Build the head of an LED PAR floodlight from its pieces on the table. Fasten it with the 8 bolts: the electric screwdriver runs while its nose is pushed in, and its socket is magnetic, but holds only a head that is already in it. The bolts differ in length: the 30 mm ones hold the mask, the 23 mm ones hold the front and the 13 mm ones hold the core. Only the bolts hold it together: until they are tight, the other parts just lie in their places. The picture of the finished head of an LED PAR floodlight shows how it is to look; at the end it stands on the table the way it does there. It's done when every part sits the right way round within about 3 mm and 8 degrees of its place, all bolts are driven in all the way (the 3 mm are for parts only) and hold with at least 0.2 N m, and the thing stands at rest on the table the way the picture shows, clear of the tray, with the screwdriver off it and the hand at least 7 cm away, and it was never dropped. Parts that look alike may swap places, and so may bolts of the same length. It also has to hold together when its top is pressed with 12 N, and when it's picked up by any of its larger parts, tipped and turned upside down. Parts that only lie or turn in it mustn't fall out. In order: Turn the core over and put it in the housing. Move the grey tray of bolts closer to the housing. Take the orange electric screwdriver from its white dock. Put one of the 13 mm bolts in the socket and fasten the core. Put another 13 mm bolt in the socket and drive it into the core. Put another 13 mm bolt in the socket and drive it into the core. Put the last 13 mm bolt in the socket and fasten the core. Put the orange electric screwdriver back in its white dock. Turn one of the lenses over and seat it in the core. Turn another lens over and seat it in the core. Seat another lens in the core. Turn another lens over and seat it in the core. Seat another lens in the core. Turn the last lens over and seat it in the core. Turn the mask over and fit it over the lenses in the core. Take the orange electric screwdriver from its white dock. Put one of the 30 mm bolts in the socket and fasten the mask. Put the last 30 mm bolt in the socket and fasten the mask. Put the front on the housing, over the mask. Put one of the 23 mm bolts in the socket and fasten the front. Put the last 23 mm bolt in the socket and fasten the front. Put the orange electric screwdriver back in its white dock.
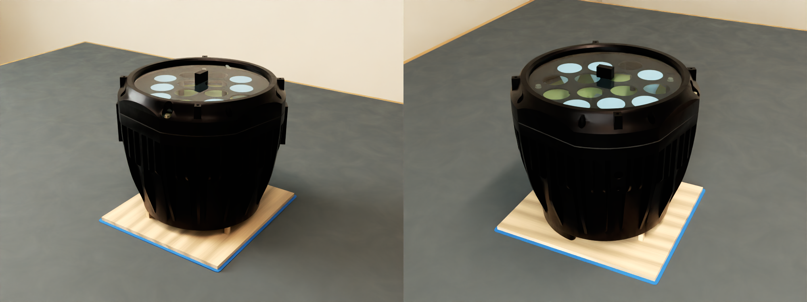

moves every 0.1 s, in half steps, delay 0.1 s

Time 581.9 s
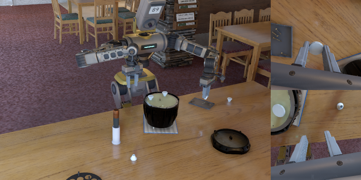C526 R501688653501600500415501447038e433654667 L612709672500600500436500423031e633669739

L428436474500512500500e474444456
R498500500 L426438474500514500500e470436456
R500500500500500500500 L422442473500514502500e464444455
Re500504500 L418446472500514502500e458446455
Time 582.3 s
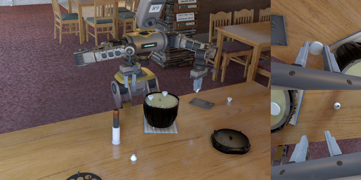C526 R500688653500600500416500446038e432653668 L598697668501600500429501429031e628660732

L413456474500516500500
L409464473500516500500
L407474472500516502500e439478456
L409490473498516500500
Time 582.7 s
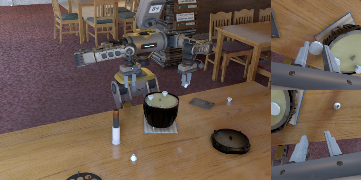C526 R500688653500600500416500446038e432653668 L578688662500600501422500438031e617651722

L415508476498514500500
L425522478500512500500
L443536481500510500500
L458544484500508502500
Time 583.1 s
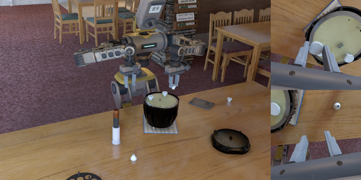C526 R500688653500600500416500446038e432653668 L561690657500600501416501446031e604650714

L475542491
L488534498498502500500
L494524499
L498516498
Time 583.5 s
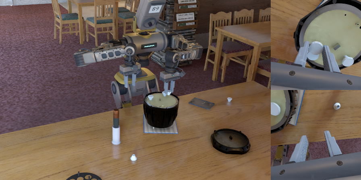C526 R500688653500600500416500446038e432653668 L556699655500600500414500449031e600655712

hold
hold
hold
hold
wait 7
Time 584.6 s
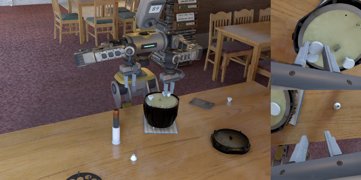C526 R500688653500600500416500446038e432653668 L556700655500600500414500449031e600655711

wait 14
L500502500
L502510500
L502522500
L502524498
hold
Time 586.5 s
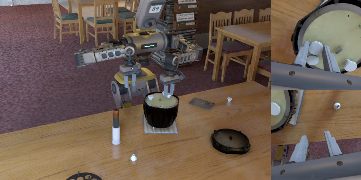C526 R500688653500600500416500446038e432653668 L556704655500600500414500449031e600657712

L500504500
hold
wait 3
L500502500500500500514
L500502500500500500509
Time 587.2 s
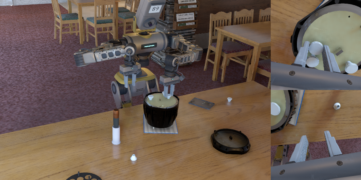C526 R500688653500600500416500446038e432653668 L556704655500600500414500449032e600657712

hold
hold
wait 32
L500498500
L500494500
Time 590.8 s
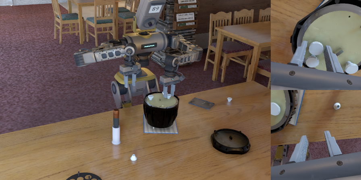C526 R500688653500600500416500446038e432653668 L556704655500600500414500449040e600658712

L500484500
L504472503
L508464510
L522460522
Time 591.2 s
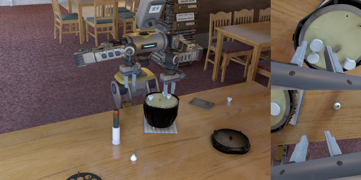C526 R500688653500600500416500446038e432653668 L557699656500600499414500449040e601655712

L536464535
L552472548
L561482556e571486544
L559492556e568482547
